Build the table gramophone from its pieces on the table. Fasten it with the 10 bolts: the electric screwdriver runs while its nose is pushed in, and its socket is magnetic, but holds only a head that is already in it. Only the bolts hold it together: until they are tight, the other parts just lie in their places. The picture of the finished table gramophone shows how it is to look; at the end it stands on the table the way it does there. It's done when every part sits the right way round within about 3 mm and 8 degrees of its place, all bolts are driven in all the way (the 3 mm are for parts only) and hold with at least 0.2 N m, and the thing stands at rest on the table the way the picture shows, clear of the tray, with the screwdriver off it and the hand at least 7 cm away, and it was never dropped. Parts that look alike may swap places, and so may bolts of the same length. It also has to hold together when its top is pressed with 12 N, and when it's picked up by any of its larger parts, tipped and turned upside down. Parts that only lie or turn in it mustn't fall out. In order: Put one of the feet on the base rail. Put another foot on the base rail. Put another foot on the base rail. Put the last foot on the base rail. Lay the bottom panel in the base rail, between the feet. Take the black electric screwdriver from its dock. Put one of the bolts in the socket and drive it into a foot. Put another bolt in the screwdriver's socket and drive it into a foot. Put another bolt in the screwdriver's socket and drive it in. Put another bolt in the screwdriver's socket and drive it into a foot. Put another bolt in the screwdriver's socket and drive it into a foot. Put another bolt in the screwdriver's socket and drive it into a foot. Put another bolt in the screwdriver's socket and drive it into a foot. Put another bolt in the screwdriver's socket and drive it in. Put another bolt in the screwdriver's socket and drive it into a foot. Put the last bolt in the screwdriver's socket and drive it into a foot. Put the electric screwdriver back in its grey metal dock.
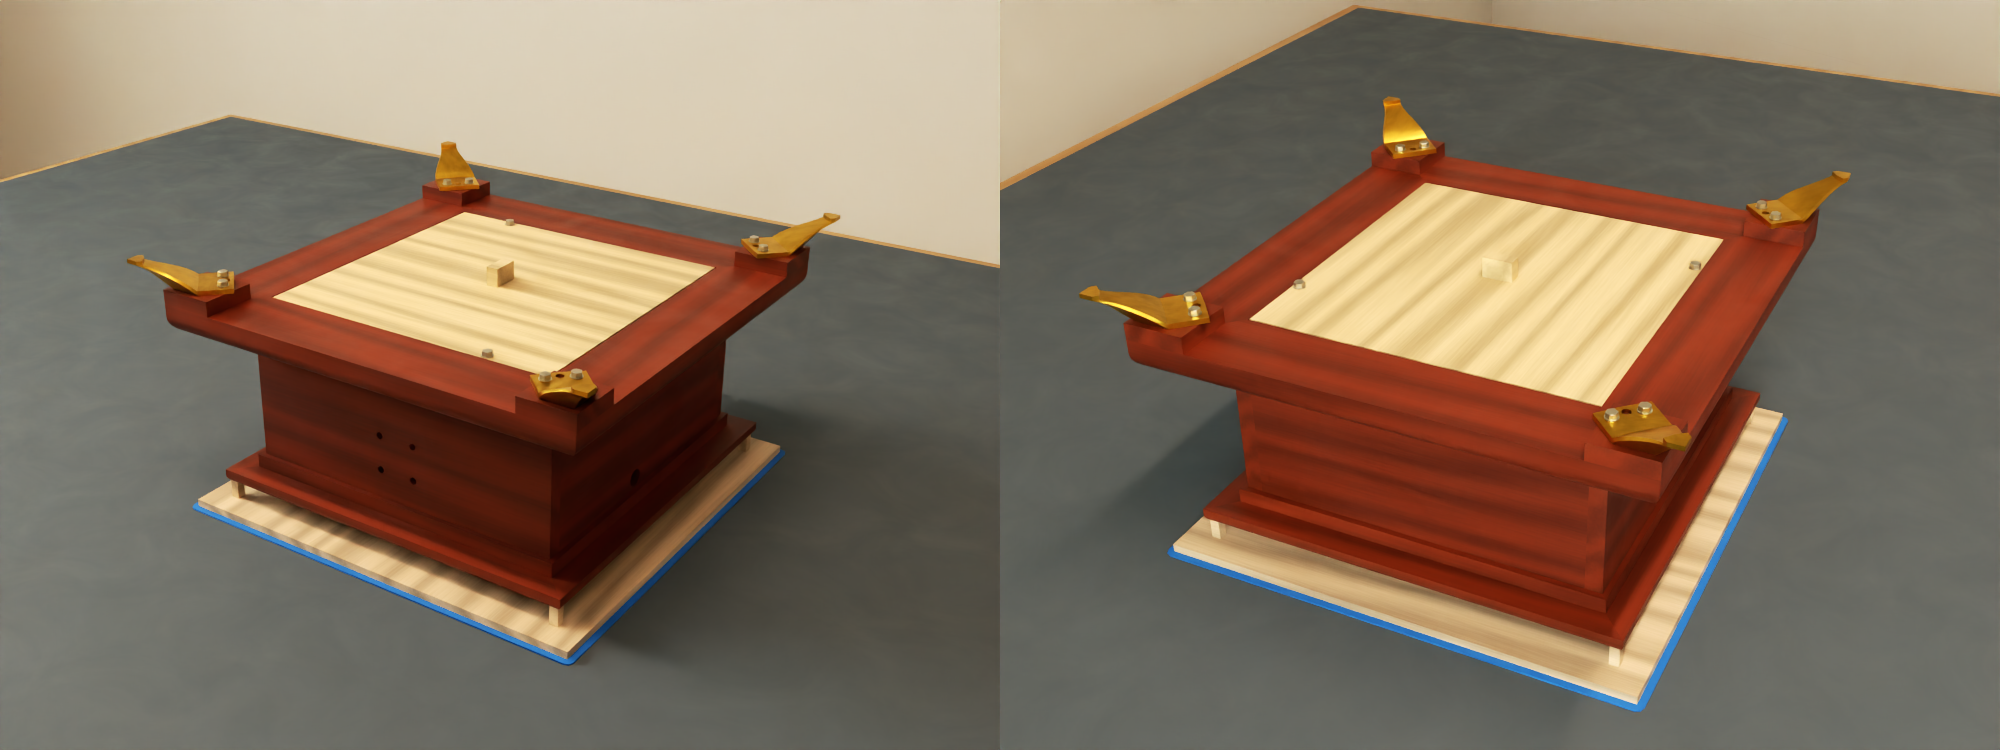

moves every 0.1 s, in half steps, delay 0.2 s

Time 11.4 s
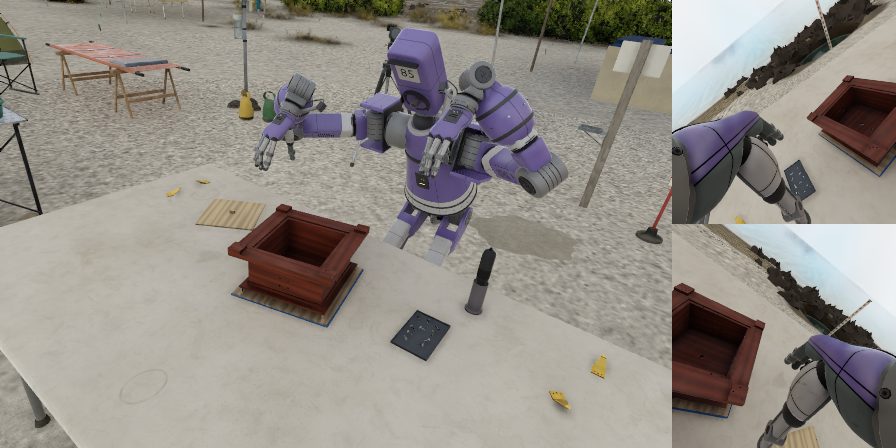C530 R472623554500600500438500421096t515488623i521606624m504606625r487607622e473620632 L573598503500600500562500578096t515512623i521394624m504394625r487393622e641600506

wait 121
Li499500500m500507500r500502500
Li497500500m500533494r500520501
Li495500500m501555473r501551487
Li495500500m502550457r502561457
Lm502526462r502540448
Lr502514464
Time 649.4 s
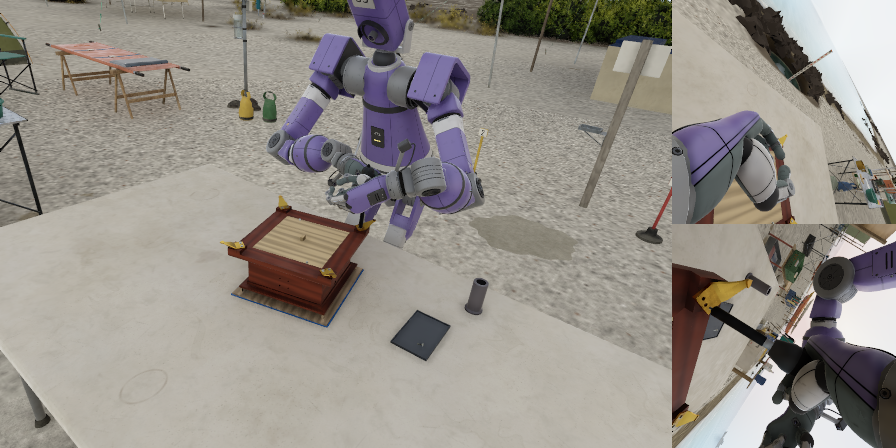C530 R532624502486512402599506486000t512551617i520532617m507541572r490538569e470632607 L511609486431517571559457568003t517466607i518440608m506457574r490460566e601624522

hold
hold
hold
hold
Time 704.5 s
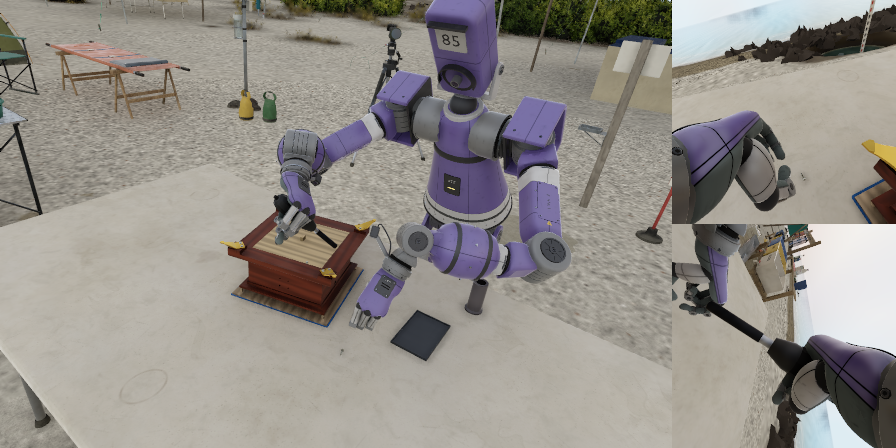C530 R484618437452574453556485418000t512551617i520532617m507541572r490538569e496617543 L528668437478595522547490588003t517466607i518440608m507456574r490460566e627628452

R488488509 L494542487490568497500
R494494506 L493540489494568503500
L492536491495568509500
L493532492496564511500
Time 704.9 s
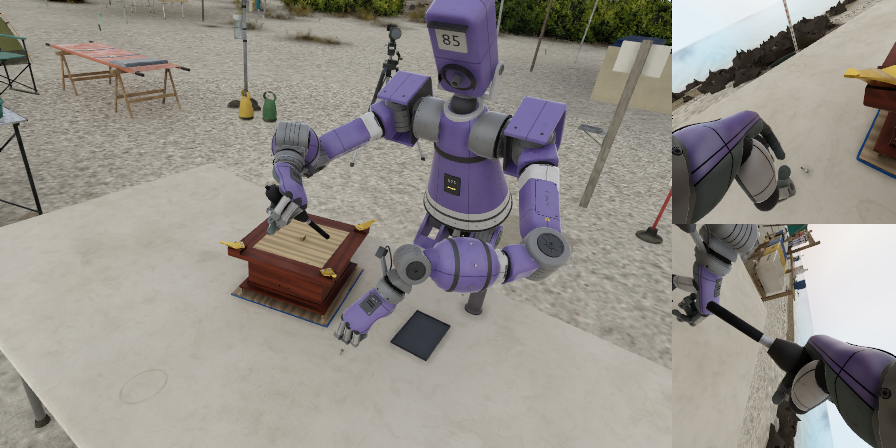C530 R481615440452574453556485418000t512551617i520532617m507541572r490538569e494615545 L527677435494598519579493561003t517466607i518440608m507456574r490460566e624625450

L494532490496560511500
L496526491497550510500
L498516496499534506500
L498508499500520504500
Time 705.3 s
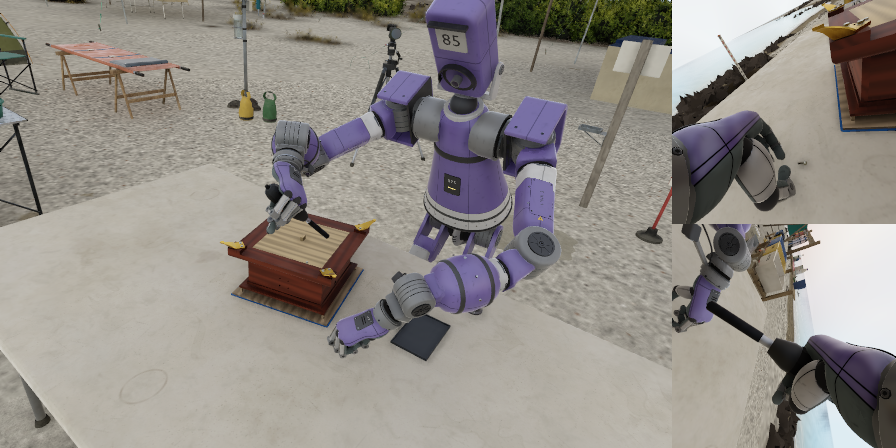C530 R481615440452574454556485418000t512551617i520532617m507541572r490538569e494615546 L526685432496598518599502513003t517466607i518440608m507456574r490460566e620625451

hold
hold
hold
hold
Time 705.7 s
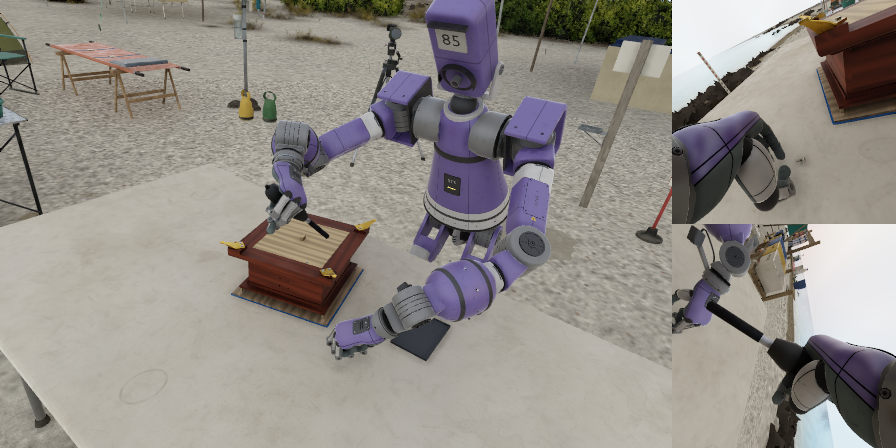C530 R481615440452574454556485418000t512551617i520532617m507541572r490538569e494615546 L525687431496598518600504500003t517466607i518440608m507456574r490460566e615626453

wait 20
Ri502492495
hold
hold
Ri502490493
hold
hold
Ri502491495
hold
Ri502490493
Ri503487491
hold
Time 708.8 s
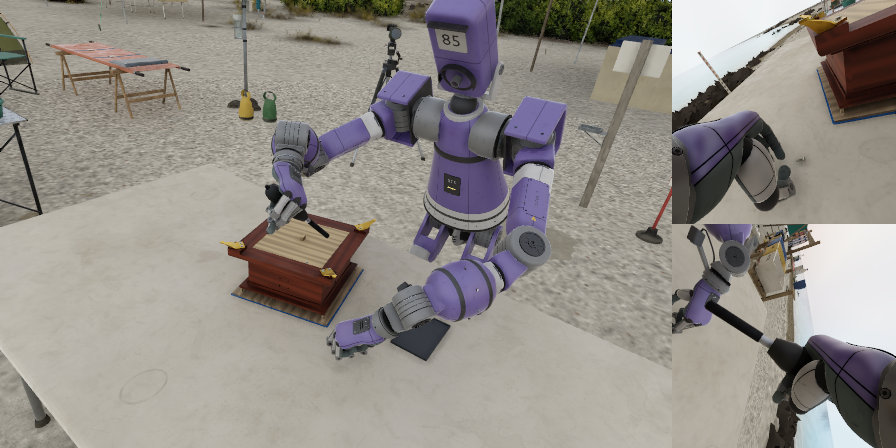C530 R481615440452574454556485418000t512551617i520534619m507540572r490538569e494615546 L525687431496598518600504500003t517466607i518440608m507456574r490460566e616626453

Ri502491494
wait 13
Ri502490494
hold
hold
Rt517518490i503487491
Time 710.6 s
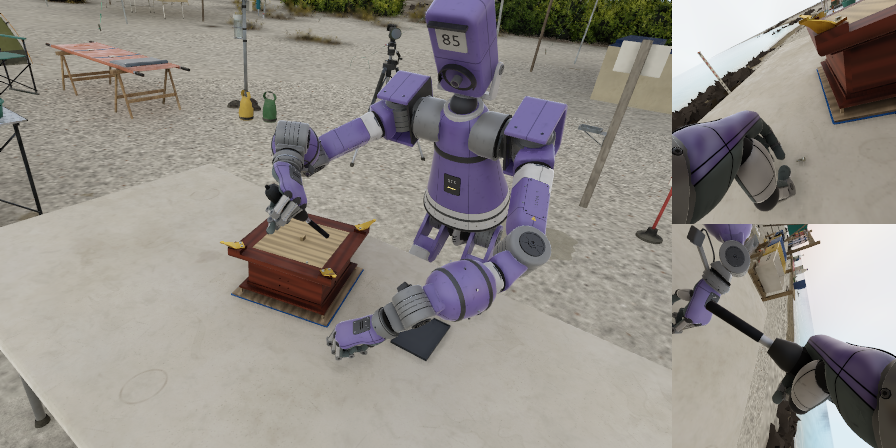C530 R481615440452574454556485418000t512551618i520534619m507540572r490538569e494615546 L525687431496598518600504500003t517466607i518440608m507456574r490460566e616626453

hold
hold
Ri502490494
L495506509
Ri502489492 L489516519
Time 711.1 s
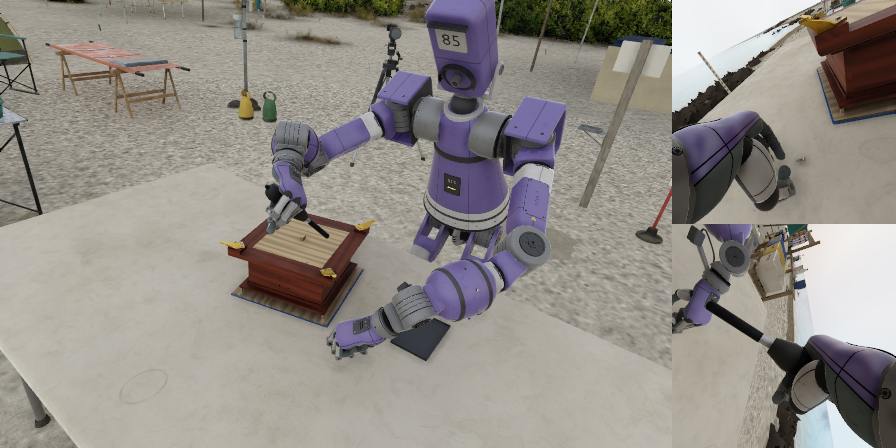C530 R481615440452574454556485418000t512550618i520532617m507540572r490538569e494615546 L525687431496598518600504500003t517466607i518440608m507456574r490460566e616626453

Ri503486490m500500497 L487522523
Ri503488492 L489524519
Ri502491494 L493522512
L496520507
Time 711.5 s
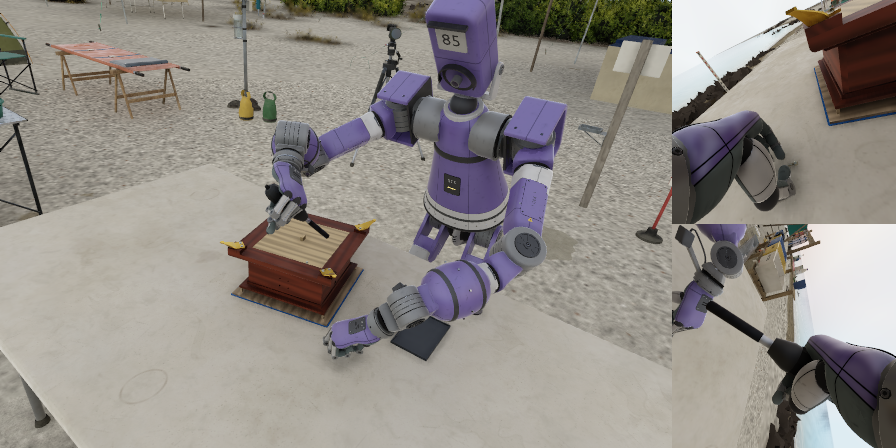C530 R481615440452574454556485418000t512551618i520532617m507540572r490538569e494615546 L523690435496598518600504500003t517466607i518440608m507456574r490460566e614627454

L498512503
hold
hold
hold
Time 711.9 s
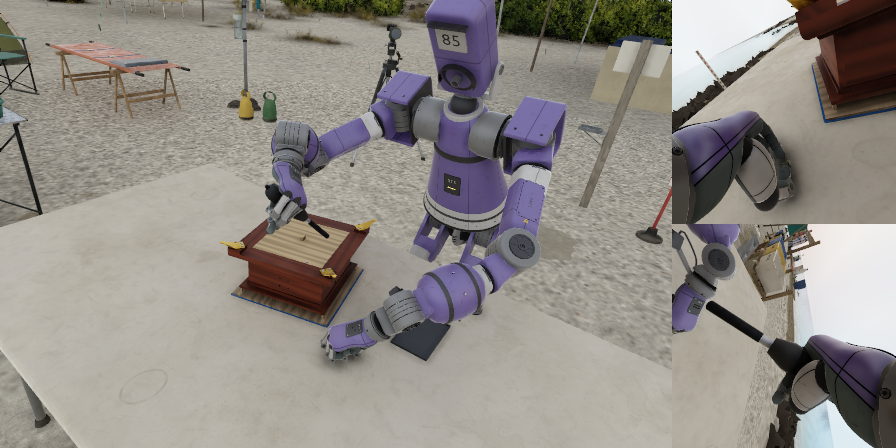C530 R481615440452574454556485418000t512551617i520532617m507540572r490538569e494615546 L522694436496598518600504500003t518466607i518440608m507456574r490460566e612629456

hold
hold
L500502500
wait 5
L500502500
Lt500497500i501504500
Lt500496500i501505500
Li500505500
Lt500497500i500505500
Li500505500
hold
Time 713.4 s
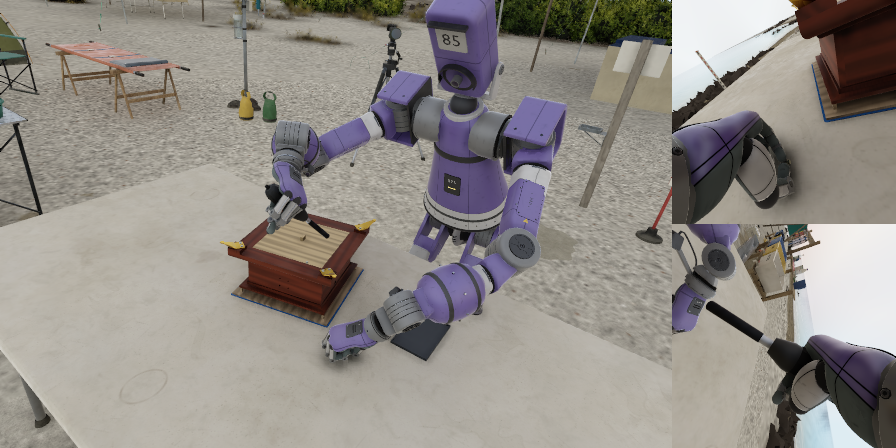C530 R481615440452574454556485418000t512551617i520532617m507540572r490538569e494615546 L522694436496598518600504500000t518463606i519445608m507456574r490460566e612629456

Lt499497500
Lt499500500i500501499
Lt500499499i501503498m500500498r500500498
Lm500500497r500500497
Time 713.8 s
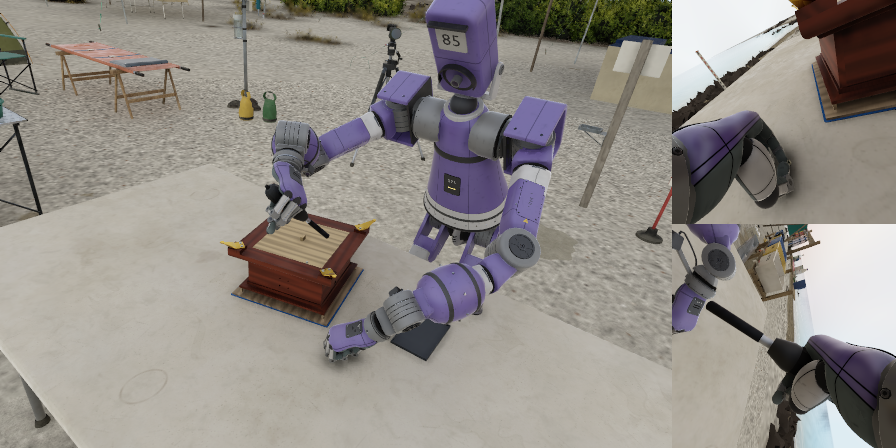C530 R481615440452574454556485418000t512551617i520532617m507540572r490538569e494615546 L522694436496598518600504500000t518462606i519448608m507456574r490460566e612629456

Lt500498499m500500497r500500497
Lm500500497r500500497
Lm500500497r500499498
Le494538531
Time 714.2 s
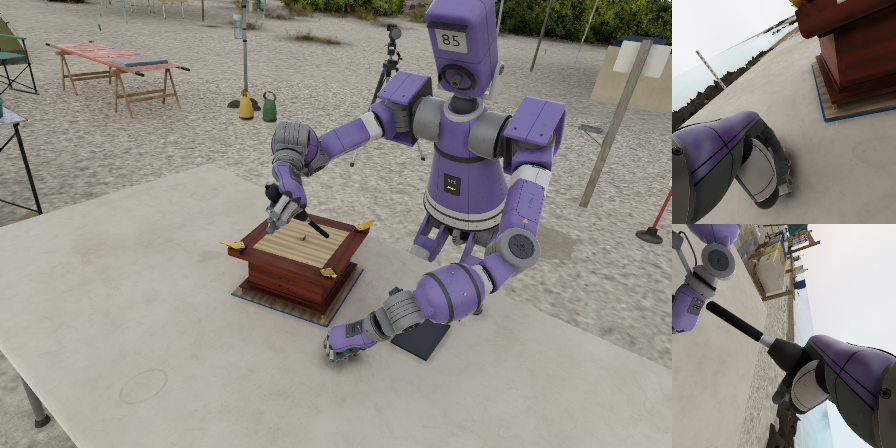C530 R481615440452574454556485418000t512551617i520532617m507540572r490538569e494615546 L522694436496598518600504500000t518462606i520449608m507456572r490460564e612629456

Lr500499499
Lm500500499
L500502500498500499500
hold
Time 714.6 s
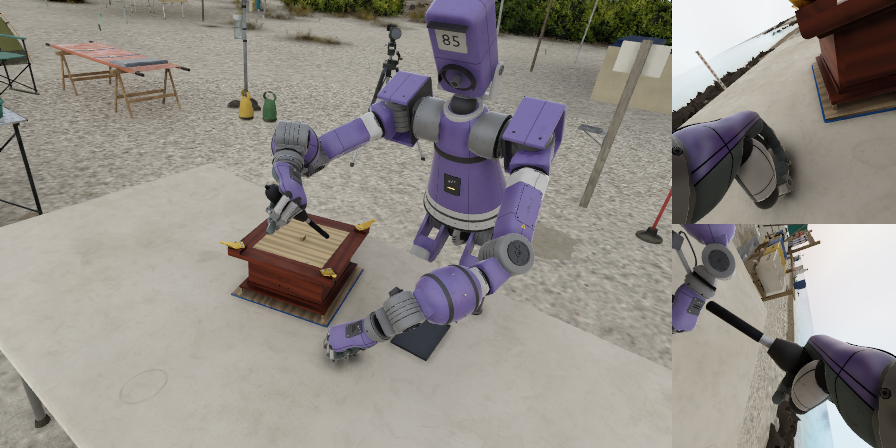C530 R481615440452574454556485418000t512551617i520532617m507540572r490538569e494615546 L522694436496598518600504500000t517462606i520449608m507456569r490459561e611634460

Lt501498500
hold
hold
Lt501498499
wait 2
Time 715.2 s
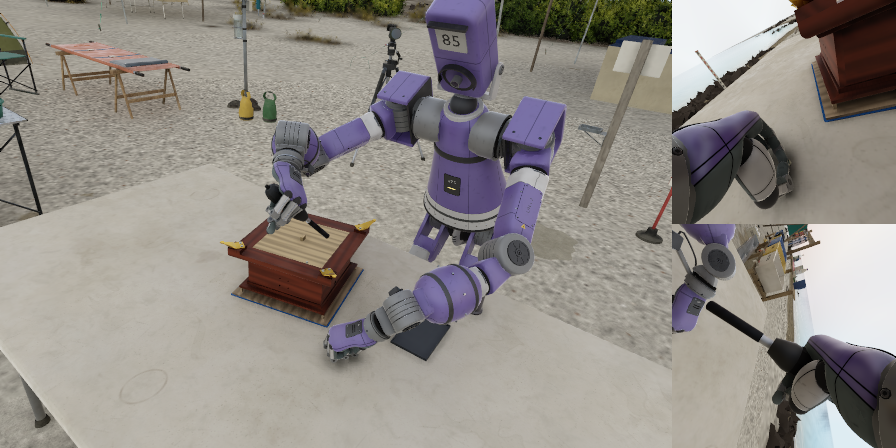C530 R481615440452574454556485418000t512551617i520532617m507540572r490538569e494615546 L522694436496598518600504500000t518462606i520449608m507456568r490459561e611634460

hold
R504500498 L503496502502494504500
R510502494 L508490507508486507500
R519508488 L513482510515474513500
R523514483 L515474513522460522500
R530520476 L521470516527452525500
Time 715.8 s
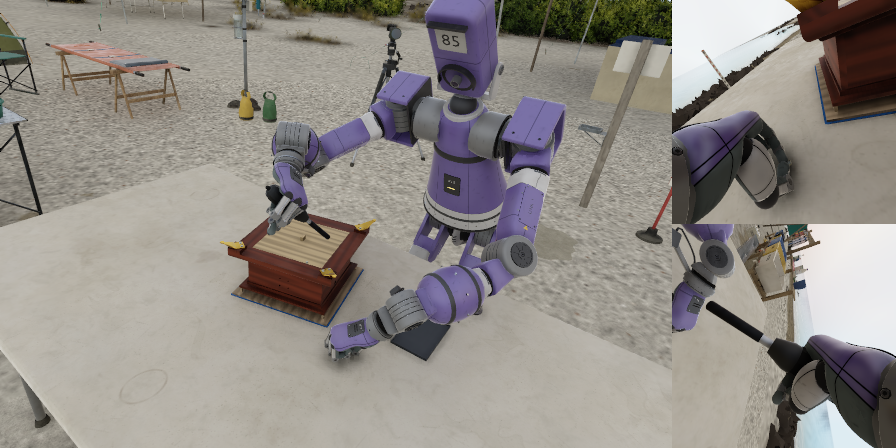C530 R482615439452575454556485418000t512551617i520532617m507540572r490538569e494615545 L523693437493598520600506505000t518462606i520449608m507456568r490459561e615635460

R535524471 L522466517532450525500
R537528468 L523464520536450525500
R537528471 L522466522540454523500i500502499
R540528470 L520466521544456520500
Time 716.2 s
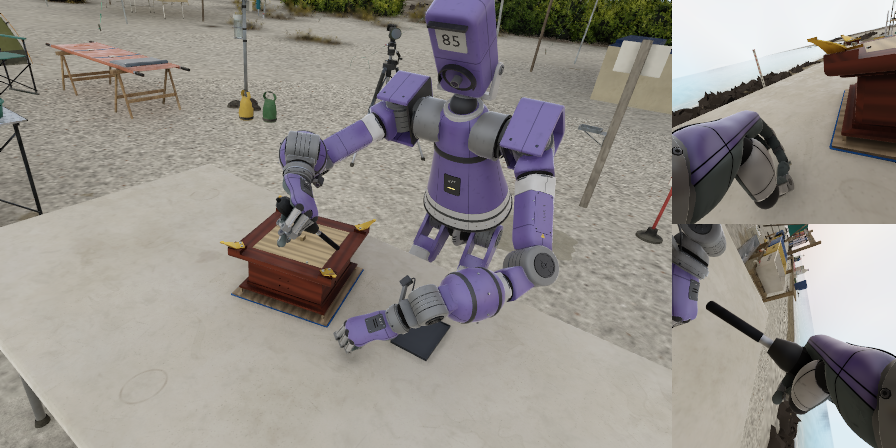C530 R488620434452575454556485418000t512551617i520532617m507540572r490538569e497617541 L526686441468589532590518540000t518462606i520449608m507456568r490459561e631643463

R538524473 L519466520545458519500
R534520476 L518466522549460519500
R527516481 L518466522552464518500
R517510487 L519466520555468517500
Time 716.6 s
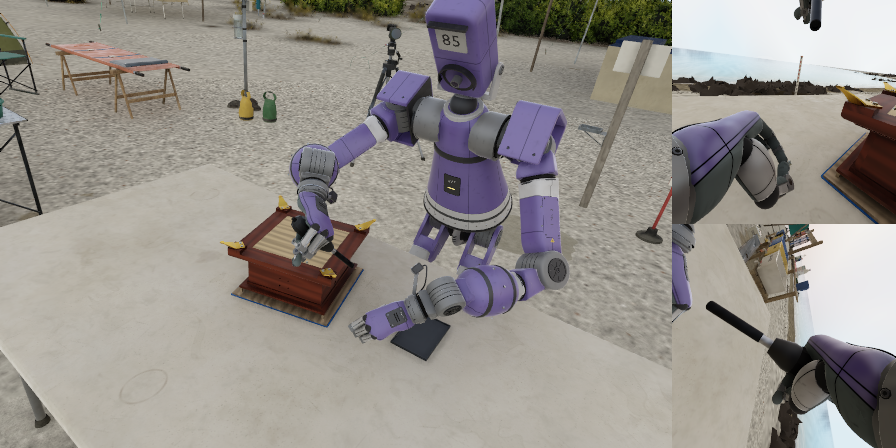C530 R496626428452575454556485418000t512551617i520532617m507540572r490538569e502620536 L530678445443571542569512572000t518462606i519449608m507456568r490459561e643650472

R512508491 L516466521558470515500
R505504496 L514470520555476513500
L514474520552480514500
L514480515542486510500
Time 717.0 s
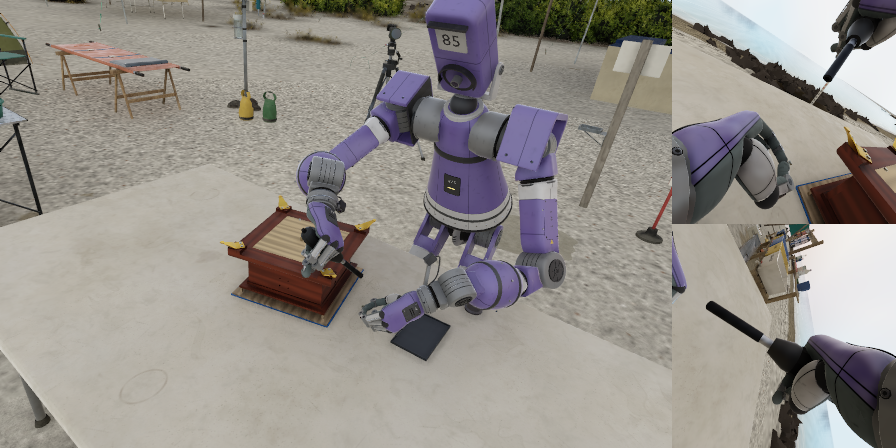C530 R500629424452574454556485418000t512551617i520532617m507540572r490538569e504621534 L533671449426547548550491586000t518462606i519449608m507456568r490459561e647656483

L510488510528490507500
L504494505516494504500
hold
hold
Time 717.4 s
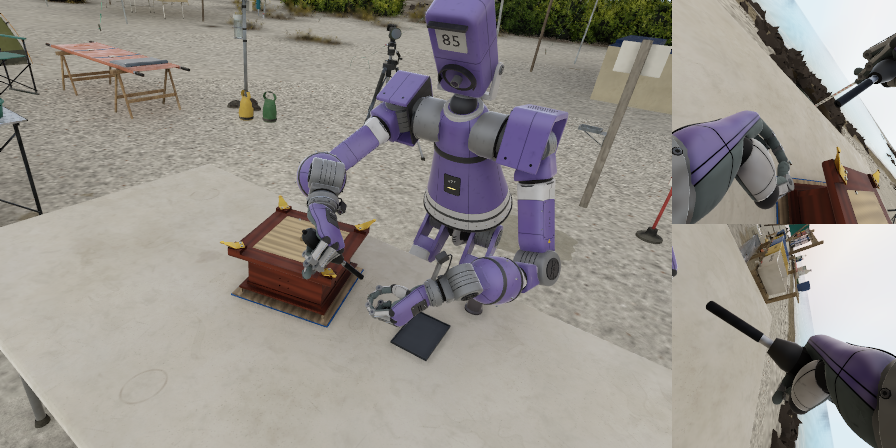C530 R500629424452574454556485418000t512551617i520532617m507540572r490538569e505621534 L535664453416523550541465584000t518462606i519449608m507456568r490459561e649658490

hold
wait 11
L501496498
L505486491
L509474480
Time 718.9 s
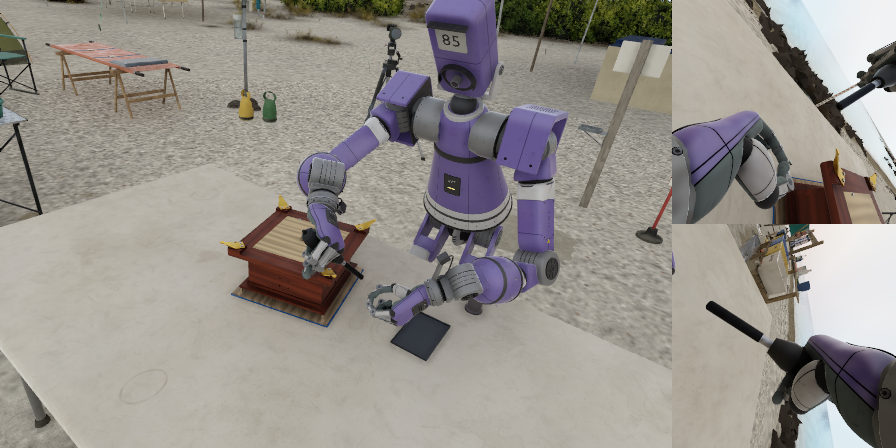C530 R500629424452574454556485418000t512551617i520532617m507540572r490538569e505621534 L535664453415519549540461583000t518462606i519449608m507456568r490459561e649659491

L513462468
L514454460
L504456465
L492460474
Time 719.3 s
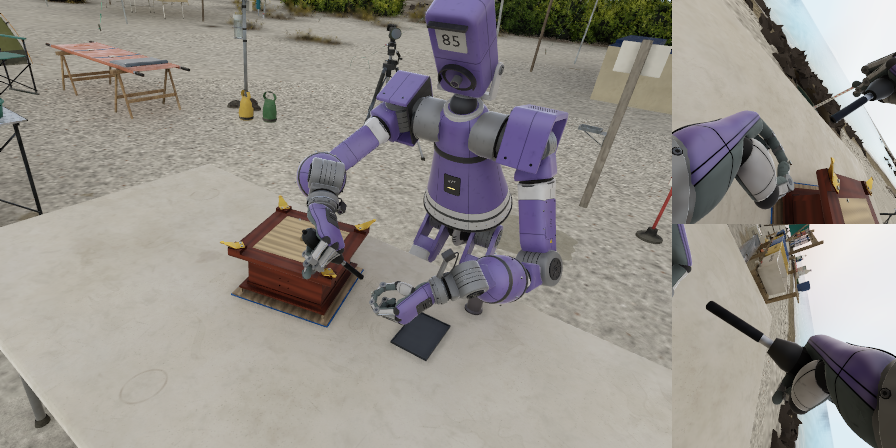C530 R500629424452574454556485418000t512551617i520532617m507540572r490538569e505621534 L537660450415519549540461583000t518462606i519449608m507456568r490459561e649657487

L480464482
L475470488
L475476495
L482484499
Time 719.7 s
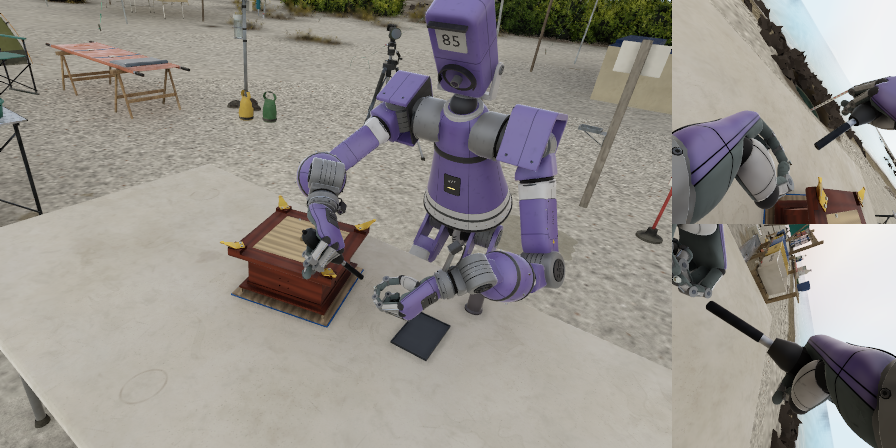C530 R500629424452574454556485418000t512551617i520532617m507540572r490538569e505621534 L536650443415519550540461583000t518462606i519449608m507456568r490459561e646655481

L490492501
hold
hold
hold
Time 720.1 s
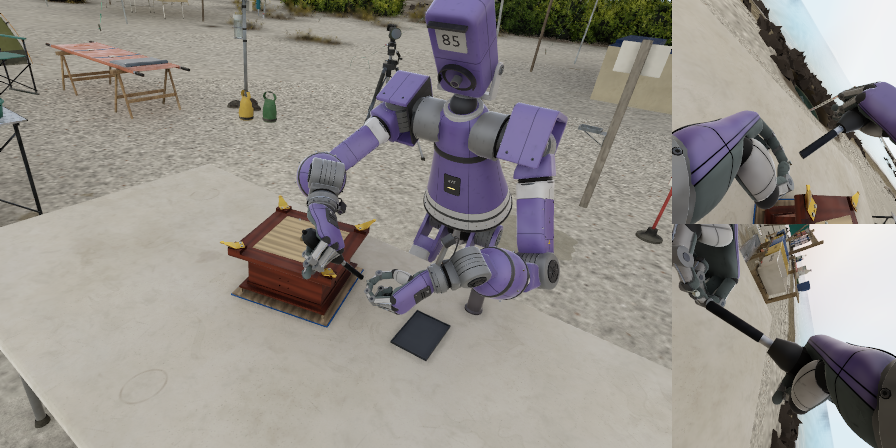C530 R500629424452574454556485418000t512551617i520532617m507540572r490538569e505621534 L532646442415519550540461583000t518462606i519449608m507456568r490459561e642654478

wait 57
L498500499504504500500
L497500498508508502500
L495500497511512504500
L495498497517518507500
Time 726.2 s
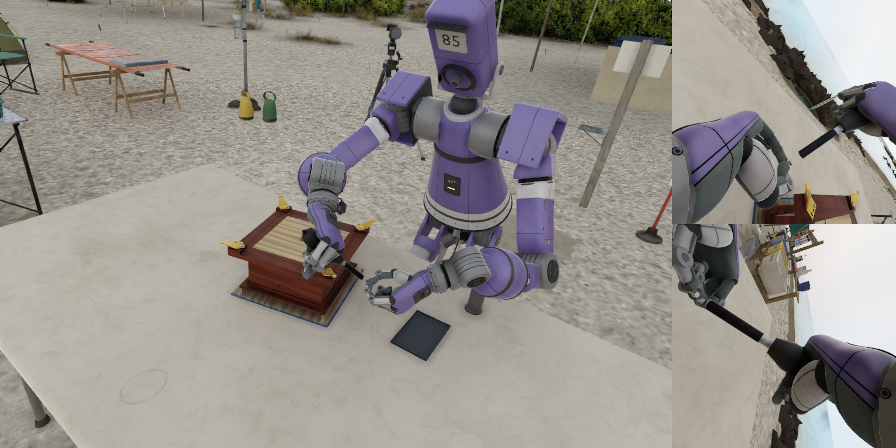C530 R500629424452574454556485418000t512551617i520532617m507540572r490538569e505621534 L532646442416519551541460582000t518462606i519449608m507456568r490459561e642654478

L495498497518520508500
L495498497517518507500
L497498498513514505500
R502498501 L498498499508508502500
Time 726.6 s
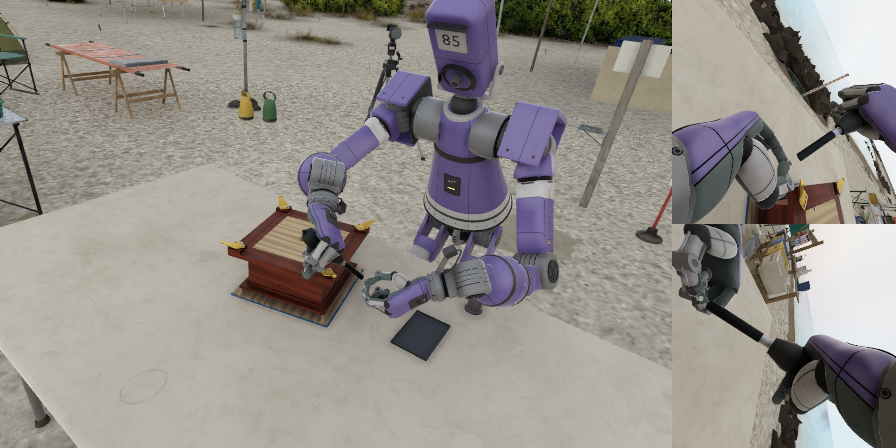C530 R500629424452574454556485418000t512551617i520532617m507540572r490538569e505621534 L531646442422509562552454572000t518462606i519449608m507456568r490459561e639652474

L500498500504504500500
hold
hold
hold
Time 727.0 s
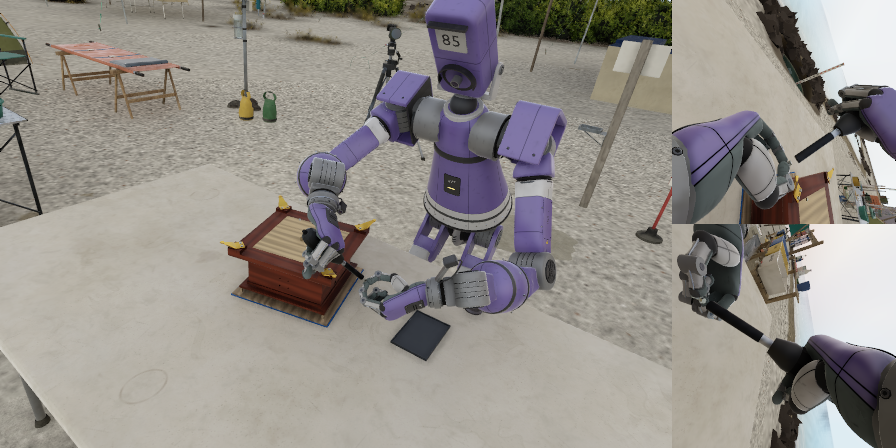C530 R500629424452574454556485418000t512551617i520532617m507540572r490538569e505621534 L530645442427502568558451564000t518462606i519449608m507456568r490459561e636650473

hold
hold
hold
hold
R500498500
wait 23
L500498500
L497496501
L497492501
L497492501498498499500
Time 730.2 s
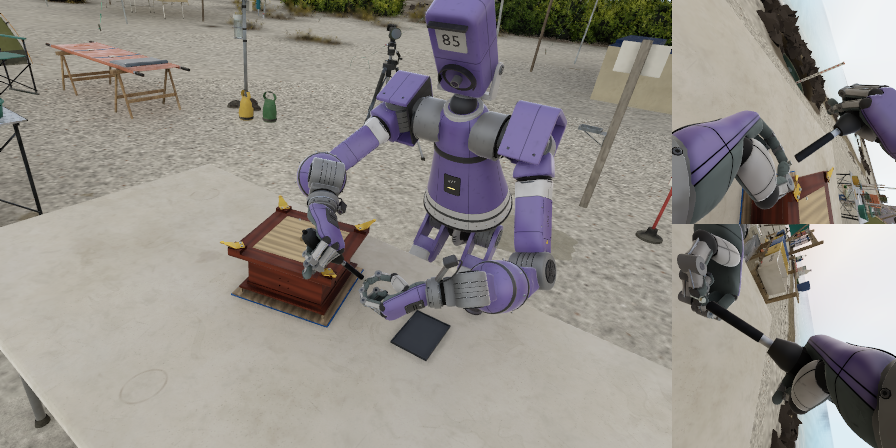C530 R500629424452574454556485418000t512551617i520532617m507540572r490538569e505621534 L530645442427502568558450564000t518462606i519449608m507456568r490459561e636650473

L496494500
L496496500
L497496498
hold
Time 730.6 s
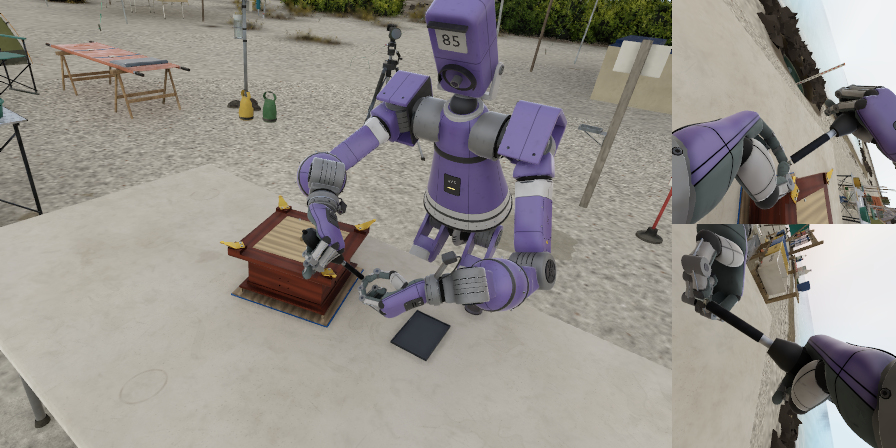C530 R500629424452574454556485418000t512551617i520532617m507540572r490538569e505621534 L530643442426503567558451565000t518462606i519449608m507456568r490459561e636650472

L498500499
L497500501
L497500501
Ri502492495 L498498499
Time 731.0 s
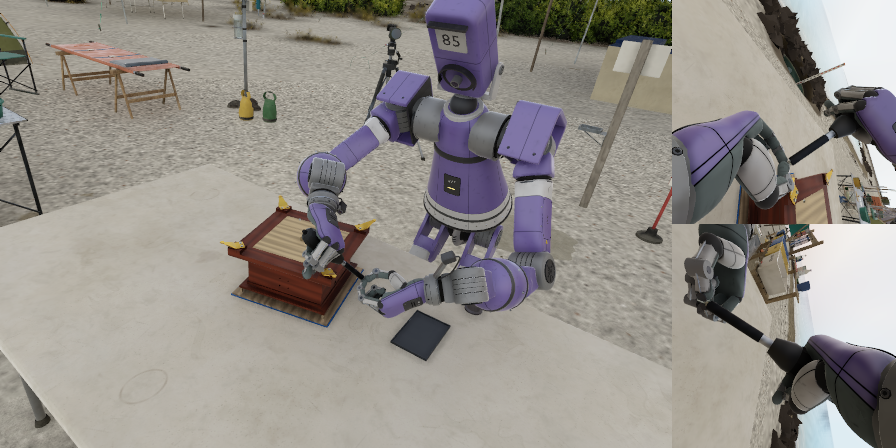C530 R500629424452574454556485418000t512551617i520532617m507540572r490538569e505621534 L529643442426503567558450565000t518462606i519449608m507456568r490459561e635650472

L499500497
Ri502491494 L498502499
L497502501
Ri502490493 L500500500
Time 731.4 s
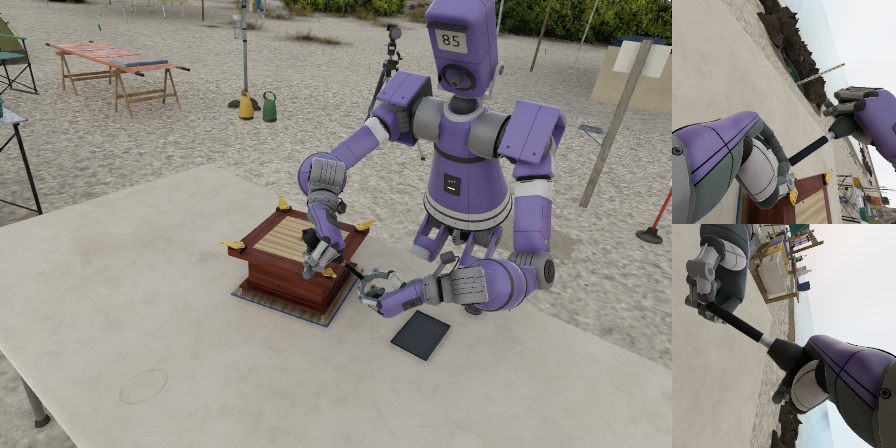C530 R500629424452574454556485418000t512551617i520533617m507540572r490538569e505621534 L529643441426503567558451565000t518462606i519449608m507456568r490459561e635650472

hold
Ri502491494 L502498501503498495500
L501498503507498488500
L502498501509498484500
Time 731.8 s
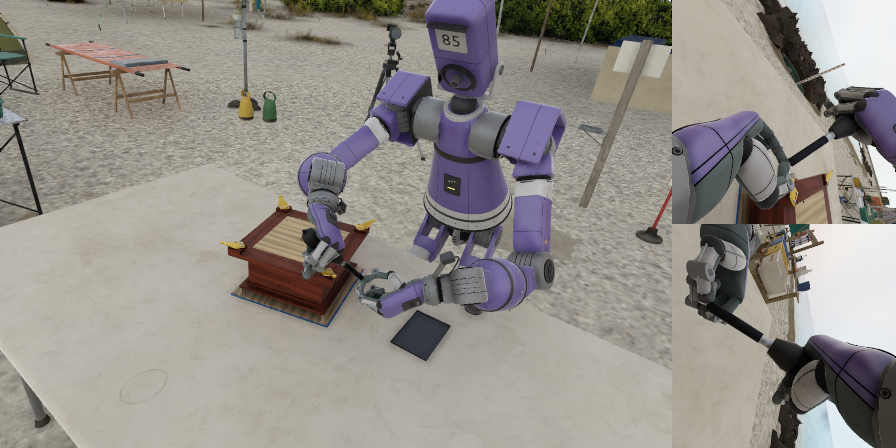C530 R500629424452574454556485418000t512551617i520532617m506540572r490538569e505621534 L529643441426503567557450565000t518462606i519449608m507456568r490459561e635650472

L502496501510498483500
L500498500507498483500
L500498500505498487500
L500498500505498491500
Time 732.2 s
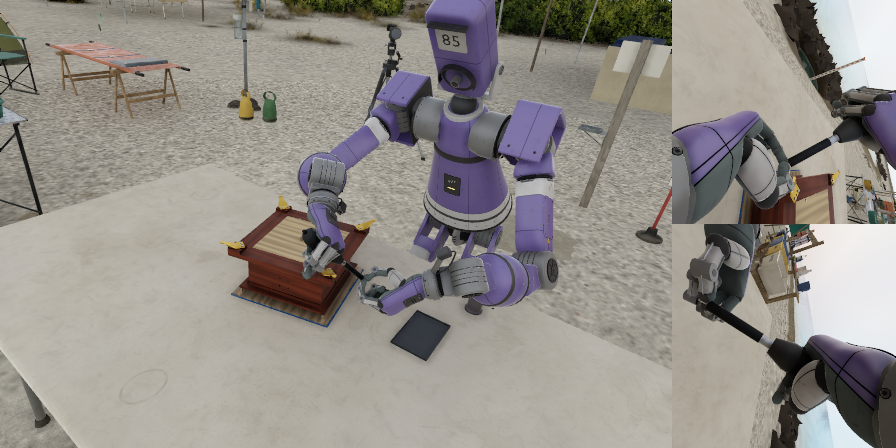C530 R500629424452574454556485418000t512551617i520532617m507540572r490538569e505621534 L529643442426507566550439562000t518462606i519449608m507456568r490459561e635648469

L501500503
L504504505
L509510505
L511512504
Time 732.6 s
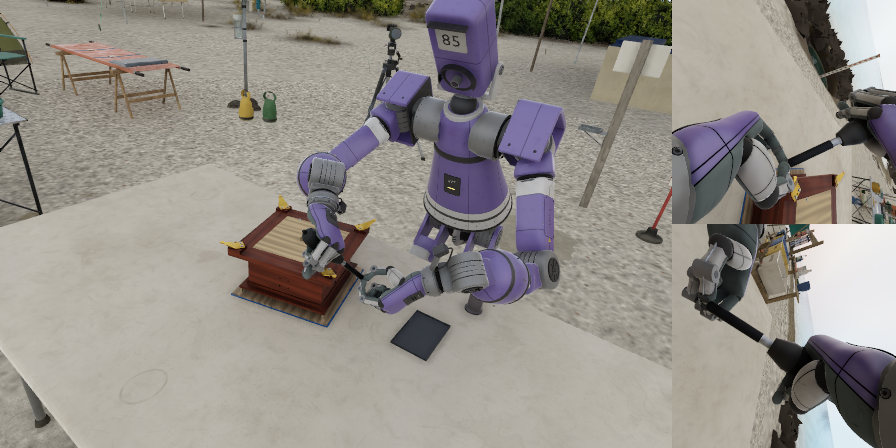C530 R500629424452575454556485418000t512551617i520532617m507540572r490538569e505621534 L529643442425509566546435561000t518462606i519449608m507456568r490459561e635646467

L513512505
R500498500501502498500 L511510504
L508510502t499499500
hold
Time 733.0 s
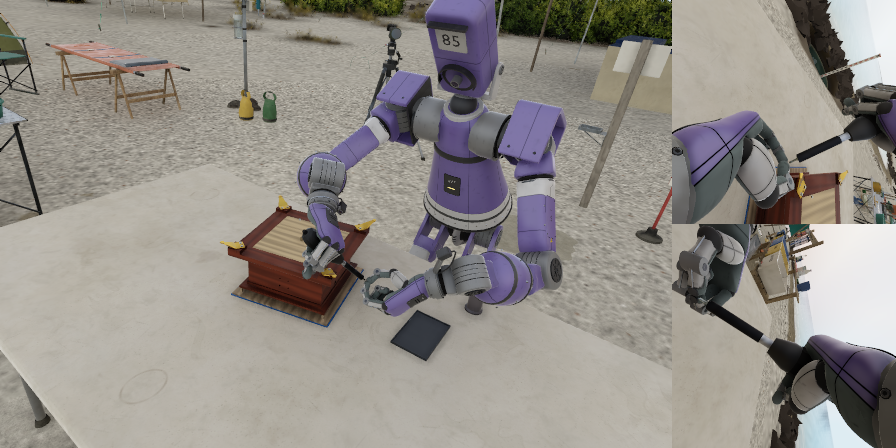C530 R500629424452574454556485418000t512551617i520532617m507540572r490538569e505621534 L531645443425509566546435561000t518461606i520450608m507456568r490459561e637647469

hold
Lt500498499
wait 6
L505498499t500499499
L520494493t500501500i499497500m500500502r500501502
